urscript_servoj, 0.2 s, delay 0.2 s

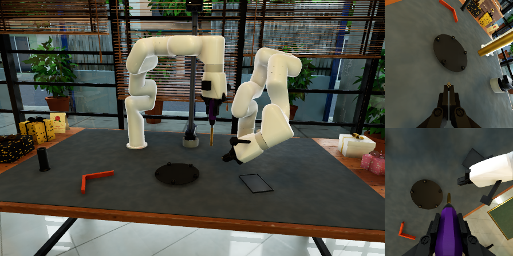R joints 35 27 24 66 -10 89 -84, 434 133 330, 0 1 -100, 63 78 0, 29. L joints -53 17 48 133 43 65 -93, 439 209 120, -19 -79 -58, -78 -23 58, 2. Camera 1378 136 528, -95 -9 -29, -10 100 2
servoj([0.6117, 0.4770, 0.4156, 1.1476, -0.1782, 1.5488, -1.4748]) # right
rq_move(171) # right
servoj([-0.9284, 0.3050, 0.8294, 2.3129, 0.7481, 1.1292, -1.6209]) # left
rq_move(250) # left

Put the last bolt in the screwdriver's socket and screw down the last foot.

servoj([0.6123, 0.4782, 0.4156, 1.1432, -0.1785, 1.5523, -1.4749]) # right
rq_move(254) # right
servoj([-0.9697, 0.5133, 0.8523, 2.2169, 0.7084, 1.2266, -2.0289]) # left
rq_move(255) # left
